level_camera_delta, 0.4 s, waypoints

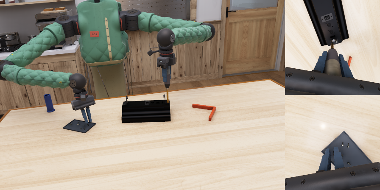R -332 596 1103, 15 97 -21, -81 0 -58, 10. L 94 421 1175, -1 100 0, 55 1 83, 31. Base. Camera 635, -3 39 92, 100 8 0

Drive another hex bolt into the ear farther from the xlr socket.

R497518501500503500500 L499505500500500500490 B500500500
